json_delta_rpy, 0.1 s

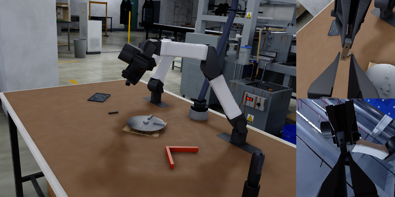R 333 -116 276, 46 85 26, -65 52 -56, 10. L 354 -94 269, -24 -82 -52, -64 54 -55, 21. Camera 1032 922 531, -57 -76 -31, -81 58 6

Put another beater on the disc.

{"right": {"grip": 0.00}, "left": {"position": {"x": 0.4, "y": -1.7, "z": -0.5}, "rotation": {"roll": -0.1, "pitch": 0.1, "yaw": 0.4}}}
